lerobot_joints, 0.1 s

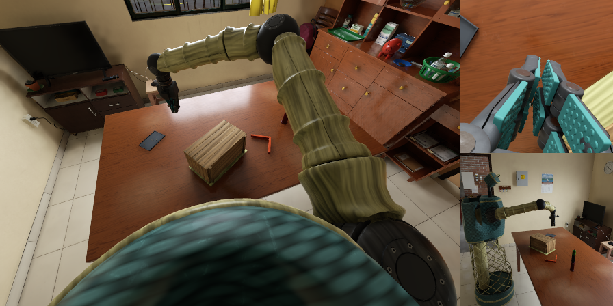R joints 105 11 62 75 -74 -70 82, 878 61 260, 9 -3 -100, -40 -92 -1, 6. Torso joints 731. Base. Head -17 54. Camera 121 -21 809, 56 -17 -81, -28 -96 0
{"j1.pos": 104.9, "j2.pos": 11.4, "j3.pos": 62.1, "j4.pos": 74.7, "j5.pos": -73.7, "j6.pos": -69.7, "j7.pos": 81.6, "grip.pos": 5, "t1.pos": 730.7, "forward.pos": 0.0, "left.pos": 0.0, "turn_left.pos": 0.0, "pan.pos": -16.5, "tilt.pos": 54.0}

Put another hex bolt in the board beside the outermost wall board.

{"j1.pos": 104.1, "j2.pos": 17.0, "j3.pos": 63.3, "j4.pos": 76.2, "j5.pos": -69.3, "j6.pos": -72.2, "j7.pos": 81.8, "grip.pos": 0, "t1.pos": 732.3, "forward.pos": 0.0, "left.pos": 0.0, "turn_left.pos": 0.0, "pan.pos": -16.5, "tilt.pos": 54.0}
